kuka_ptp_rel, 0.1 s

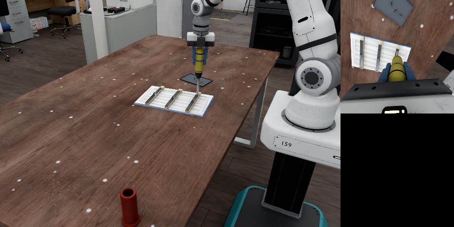R joints 111 24 109 1 48 43, -112 -460 175, 2 0 -100, -43 90 0, 34. Torso joints 463. Base. Camera 979 -30 603, -76 -40 -51, -46 89 0

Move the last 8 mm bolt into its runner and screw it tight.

PTP_REL {A1 0.01, A2 0.06, A3 0.03, A4 0.01, A5 -0.09, A6 -0.02}
GRIP(0.0)
